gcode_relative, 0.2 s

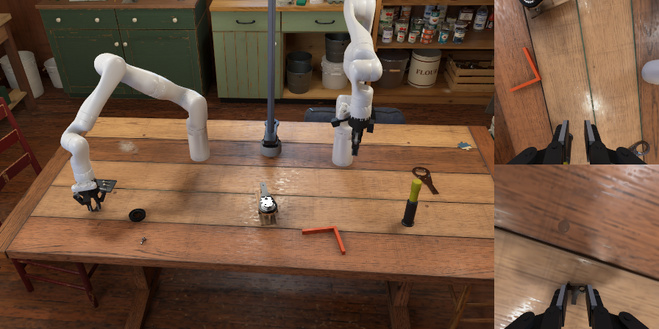R 467 -691 791, 0 0 -100, 32 -95 0, 23. L 369 339 1050, 1 0 -100, -99 17 -1, 20. Camera 1814 136 2060, -79 -11 -60, -11 99 -4

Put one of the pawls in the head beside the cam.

T1 G91 G1 X-0.8 Y10.1 Z10.7 A0.0 B0.0 C0.0 S13.8
